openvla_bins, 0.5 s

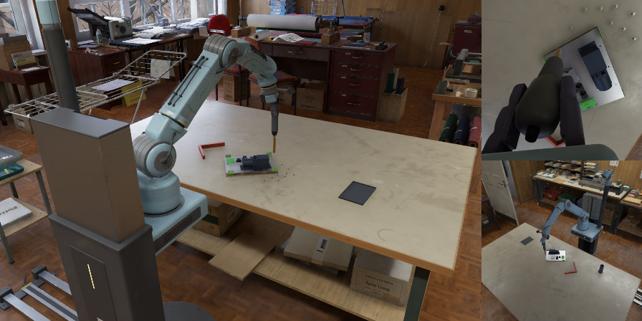R 145 -201 1623, 26 89 38, -19 43 -88, 34. Base. Camera 1543, -2 -90 -44

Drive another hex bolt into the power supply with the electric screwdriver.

60 133 131 128 128 128 70 128 128 128
